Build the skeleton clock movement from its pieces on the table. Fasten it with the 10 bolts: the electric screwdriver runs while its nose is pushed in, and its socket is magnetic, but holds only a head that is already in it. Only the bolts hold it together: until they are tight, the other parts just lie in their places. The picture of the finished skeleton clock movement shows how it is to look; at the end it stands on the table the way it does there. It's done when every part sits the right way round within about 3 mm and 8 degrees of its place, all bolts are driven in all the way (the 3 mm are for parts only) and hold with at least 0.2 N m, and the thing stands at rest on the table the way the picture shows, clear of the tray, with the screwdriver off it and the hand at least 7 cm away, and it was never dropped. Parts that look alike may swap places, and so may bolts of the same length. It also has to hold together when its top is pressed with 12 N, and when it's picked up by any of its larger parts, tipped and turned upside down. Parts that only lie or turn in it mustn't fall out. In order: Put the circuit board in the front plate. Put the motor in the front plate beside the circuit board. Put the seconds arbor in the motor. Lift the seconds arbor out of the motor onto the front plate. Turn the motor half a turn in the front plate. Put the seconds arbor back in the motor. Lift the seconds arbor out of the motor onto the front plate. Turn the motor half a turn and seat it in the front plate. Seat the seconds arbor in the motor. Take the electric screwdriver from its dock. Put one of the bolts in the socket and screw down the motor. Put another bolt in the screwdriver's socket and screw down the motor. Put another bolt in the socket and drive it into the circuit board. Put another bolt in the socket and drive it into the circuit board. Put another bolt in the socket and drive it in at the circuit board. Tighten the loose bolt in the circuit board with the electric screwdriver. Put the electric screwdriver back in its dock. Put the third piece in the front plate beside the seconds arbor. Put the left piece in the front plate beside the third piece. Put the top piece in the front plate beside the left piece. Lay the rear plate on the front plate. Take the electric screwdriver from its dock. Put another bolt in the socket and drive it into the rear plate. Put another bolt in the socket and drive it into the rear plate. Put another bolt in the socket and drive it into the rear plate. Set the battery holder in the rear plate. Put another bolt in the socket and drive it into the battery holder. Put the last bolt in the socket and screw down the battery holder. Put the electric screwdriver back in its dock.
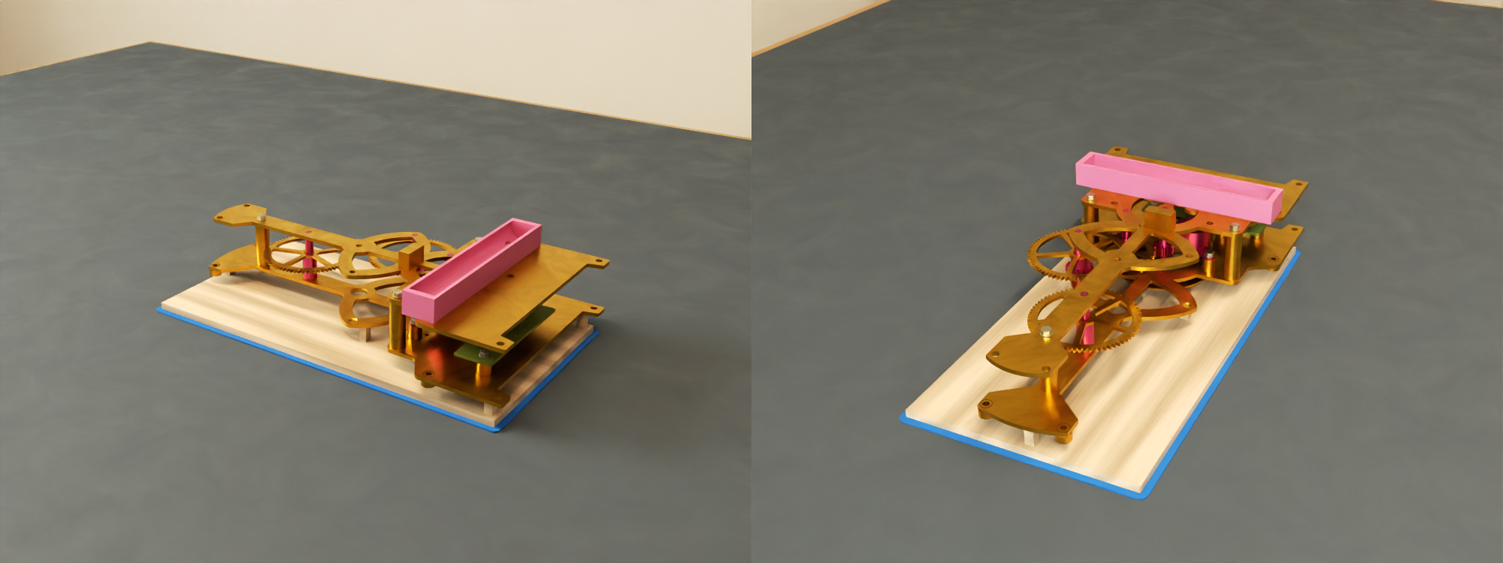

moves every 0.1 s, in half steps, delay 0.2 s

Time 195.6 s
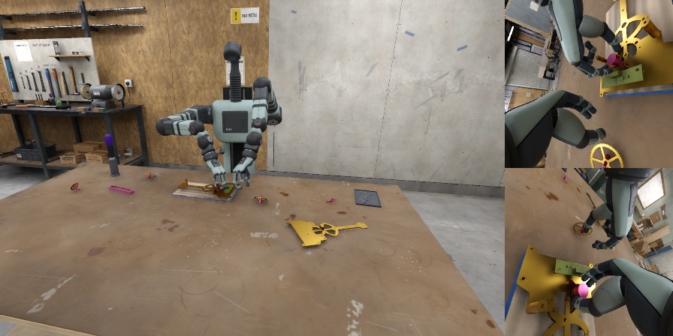C519 R464618526498600500559501420028t512519604i520560606m506559605r491534555e394564582 L491614515522595478578497563028t513481604i520441606m505440605r492466555e512518589

R501456501
R501448501
R501454501
R503466503
R501482501
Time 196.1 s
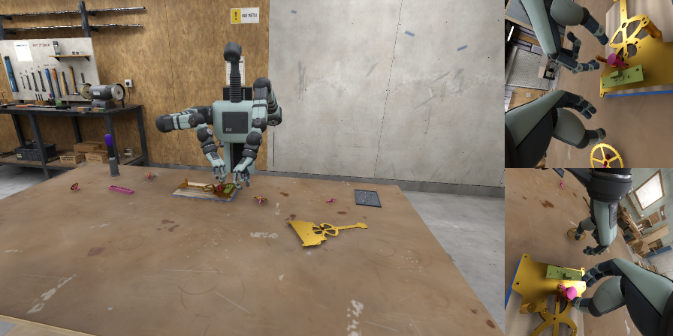C519 R464608526498600499559501420028t512519604i520560606m506559605r491534555e394559582 L491614515522595478578497563028t513481604i520441606m505440605r492466555e512518590

hold
hold
hold
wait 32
L508494500501498501500
L523486500500492503500
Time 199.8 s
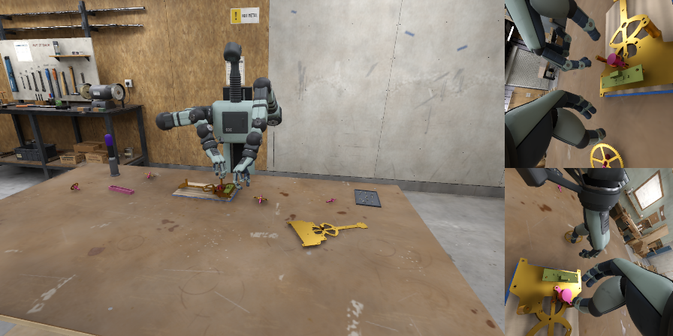C519 R464606526498600500559501420028t512519604i520560606m506559605r491534555e395557582 L491614515522595478578497563028t513481604i520441606m505440605r492466555e512518590

L544474498500484506500
L562464496500476506500
L576458490502470507500
L585456490503468508500
L589460491502466510500
